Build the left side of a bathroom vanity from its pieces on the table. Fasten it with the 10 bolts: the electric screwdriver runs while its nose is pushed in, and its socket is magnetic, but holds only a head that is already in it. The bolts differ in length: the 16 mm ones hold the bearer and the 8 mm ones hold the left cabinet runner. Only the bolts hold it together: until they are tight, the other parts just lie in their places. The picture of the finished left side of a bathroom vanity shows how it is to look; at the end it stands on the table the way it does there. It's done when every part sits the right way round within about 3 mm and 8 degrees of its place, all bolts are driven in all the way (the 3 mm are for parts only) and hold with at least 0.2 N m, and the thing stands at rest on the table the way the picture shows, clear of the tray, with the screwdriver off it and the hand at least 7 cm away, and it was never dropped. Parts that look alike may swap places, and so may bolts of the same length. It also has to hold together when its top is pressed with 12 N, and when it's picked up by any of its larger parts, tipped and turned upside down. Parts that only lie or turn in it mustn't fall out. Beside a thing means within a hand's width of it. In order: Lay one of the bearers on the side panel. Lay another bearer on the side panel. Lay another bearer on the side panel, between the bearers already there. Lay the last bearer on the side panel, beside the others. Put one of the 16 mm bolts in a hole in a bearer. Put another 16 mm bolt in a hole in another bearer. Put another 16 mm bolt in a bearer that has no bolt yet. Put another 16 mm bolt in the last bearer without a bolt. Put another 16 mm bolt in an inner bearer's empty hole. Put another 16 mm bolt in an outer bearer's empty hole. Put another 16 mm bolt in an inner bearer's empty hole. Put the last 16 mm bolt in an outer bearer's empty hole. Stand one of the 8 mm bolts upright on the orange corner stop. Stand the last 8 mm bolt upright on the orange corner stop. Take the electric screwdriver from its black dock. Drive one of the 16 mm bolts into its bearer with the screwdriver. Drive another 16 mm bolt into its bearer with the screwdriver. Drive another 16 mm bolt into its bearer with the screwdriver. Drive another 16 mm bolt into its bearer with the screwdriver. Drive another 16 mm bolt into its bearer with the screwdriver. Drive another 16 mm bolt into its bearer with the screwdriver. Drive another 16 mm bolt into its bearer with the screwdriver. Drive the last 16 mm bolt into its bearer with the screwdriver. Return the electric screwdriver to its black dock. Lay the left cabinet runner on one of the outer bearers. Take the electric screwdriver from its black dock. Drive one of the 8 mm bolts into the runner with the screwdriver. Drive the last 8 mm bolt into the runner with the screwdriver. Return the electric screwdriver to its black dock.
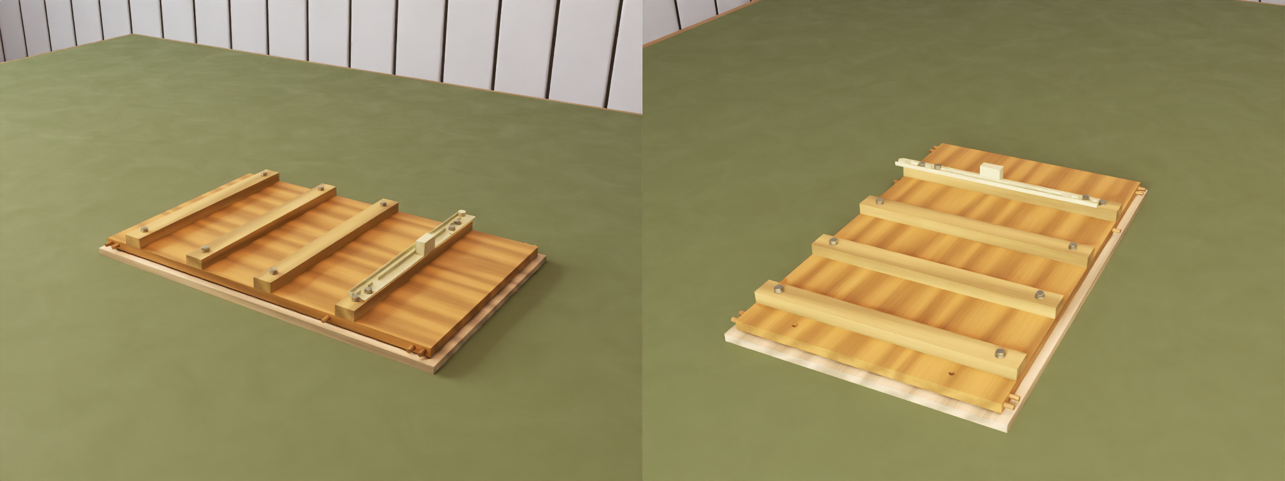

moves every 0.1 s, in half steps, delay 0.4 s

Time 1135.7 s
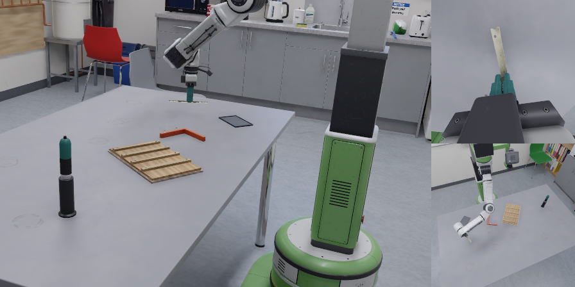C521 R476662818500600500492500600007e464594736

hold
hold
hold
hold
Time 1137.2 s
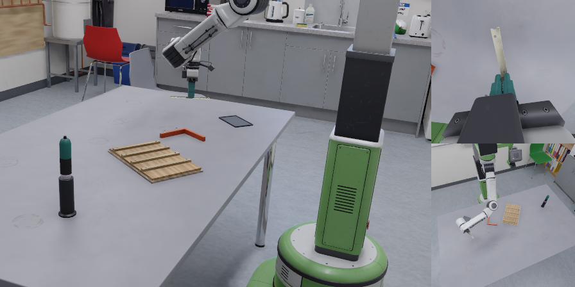C521 R478657803501600500492500600007e466593721

B474547500
B474547500
B475547500
B476545500
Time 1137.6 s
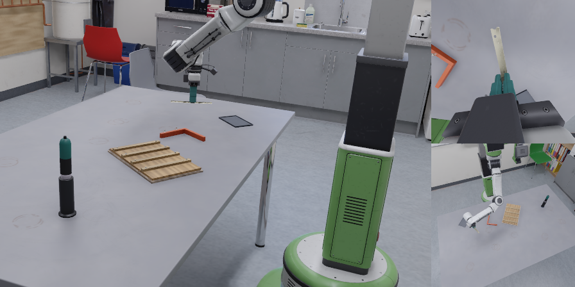C521 R481657782501600500492500600007e469593700

B477542500
B479538500
B482533500
B485528500
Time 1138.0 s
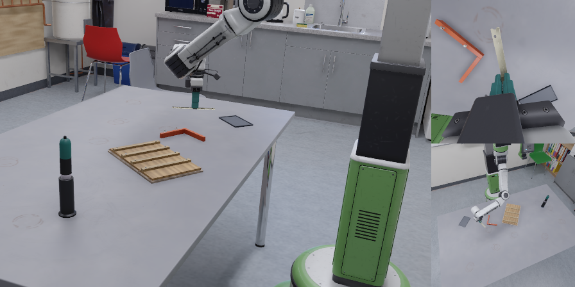C521 R484657758501600500492500600007e472593676

B488523500
B491517500
B495510500
hold
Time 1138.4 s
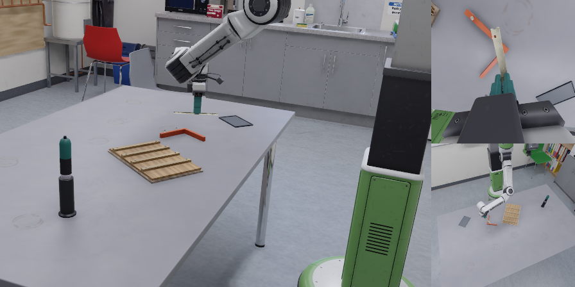C521 R487657742501600500492500600007e474593660

hold
hold
hold
hold
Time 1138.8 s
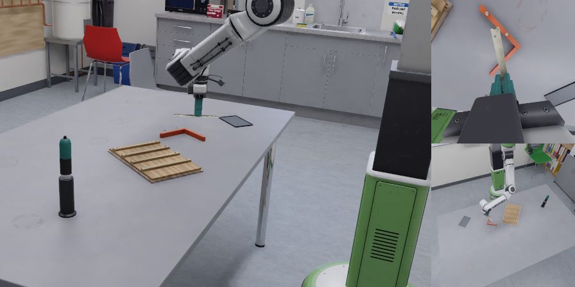C521 R487657736501600500492500600007e475593654

hold
hold
hold
hold
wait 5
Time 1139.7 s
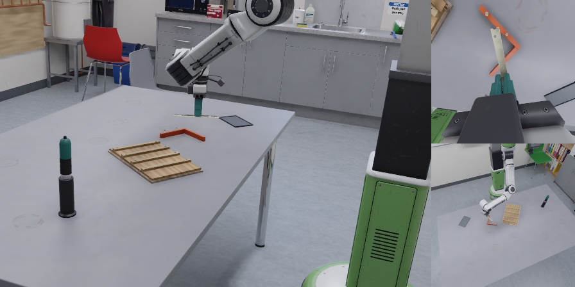C521 R487657736501600500492500600007e475593654

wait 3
R500498497
R496496490500498500500
R494496478500496500500
R491494460500492500500
R490494443500490500500
R487494427500488500500
R482494415500484500500e487526415
R480496404499482498500
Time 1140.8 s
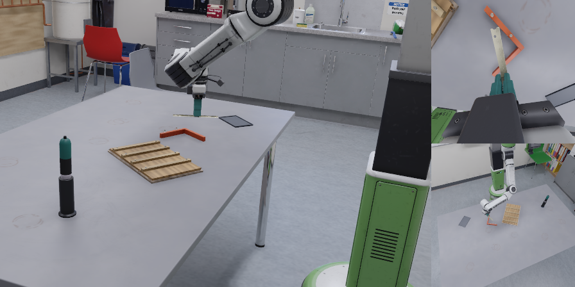C521 R486656732501600500489500599007e473595649

R480498398499482498500
R482498397497482500500e504524398
R480498398497482500500
R477500401497482500500
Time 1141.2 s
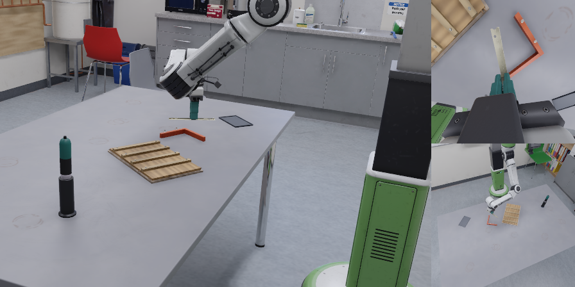C521 R482655711501600501476499597007e471601631

R480500404500482500500e518510405
R480498404500482500500
R478498402497482500500
R478502405497482500500e523496411
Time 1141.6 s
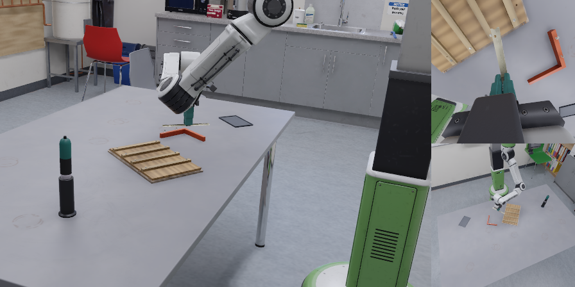C521 R478655692501600501465500594007e474606610

R477510406499484498500
R477516403499484498500
R479524409497484500500
R484532421497486500500e533488431
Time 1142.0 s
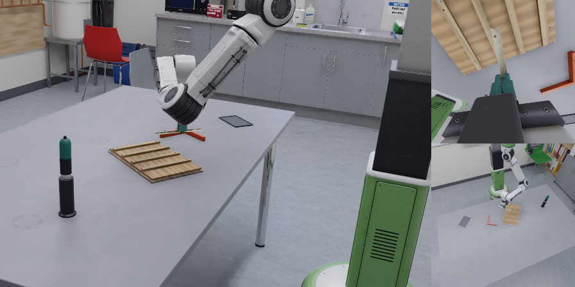C521 R473655672500600501453499588007e479607589

R486540438500488500500
R488546462500492500500
R494544484
R499536496
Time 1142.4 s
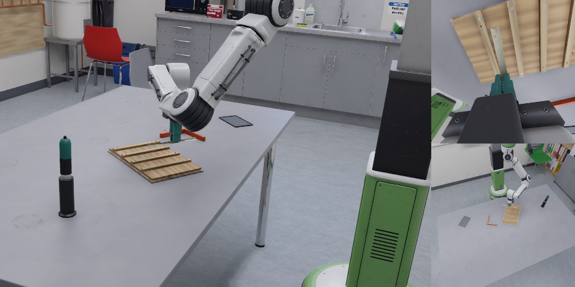C521 R469660653500600500443500582007e486605572

R502526499
R500516500
R500508500
hold
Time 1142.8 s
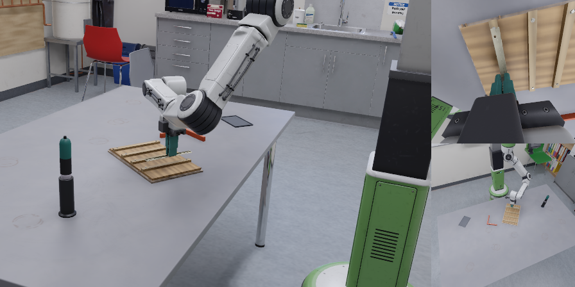C521 R468669648500600500440500580007e490605568

hold
R501500502
hold
hold
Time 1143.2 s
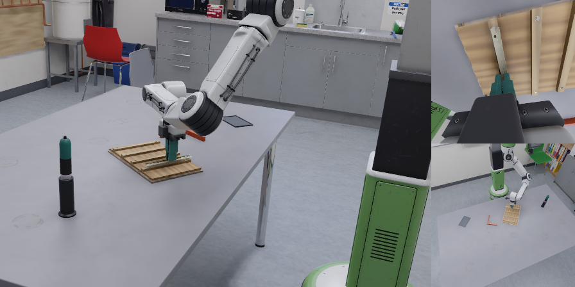C521 R467672648500600500440500580007e491606569

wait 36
R502500499
R503502497
R503502497500498497500
R502502499
R500502500500500500500
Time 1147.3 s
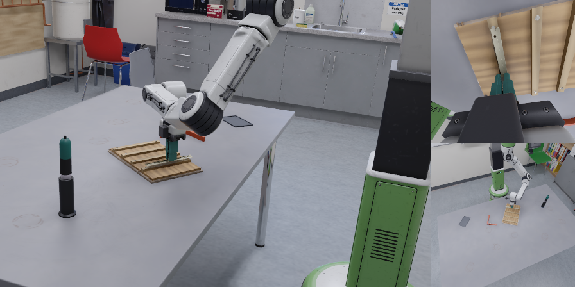C521 R468672648500600500440500580007e491606569

R500504500
hold
R502502499
R502502499
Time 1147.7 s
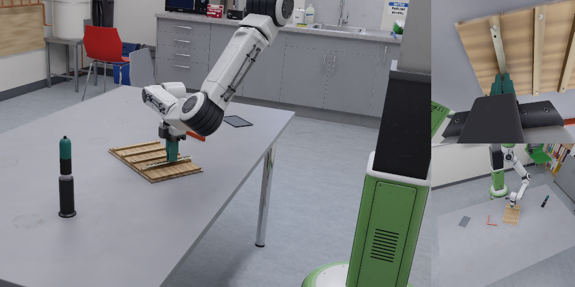C521 R468673648501600500440501580007e492606569

R500504500
hold
hold
hold
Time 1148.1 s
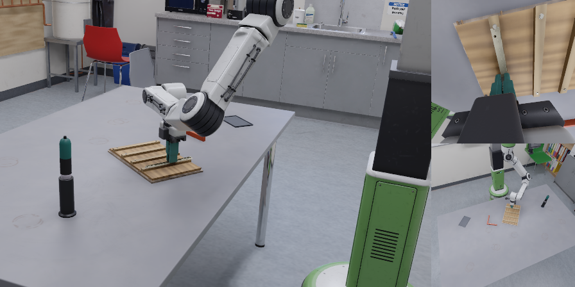C521 R468673648501600500440500580007e492606569

hold
hold
hold
hold
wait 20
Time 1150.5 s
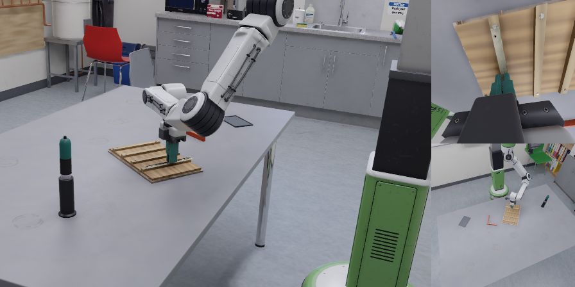C521 R468673648501600500440500580007e492606569

hold
hold
hold
hold
hold
hold
hold
hold
hold
hold
hold
hold
hold
hold
hold
hold
hold
hold
hold
hold
R502500499
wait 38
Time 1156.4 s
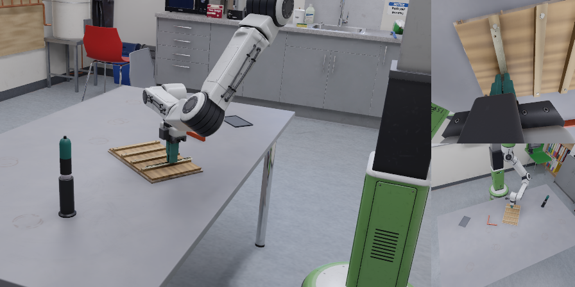C521 R468673648501600500440500580007e492606568

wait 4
R500496500
R500492500
R500492500
hold
R500498500
hold
hold
R501502502
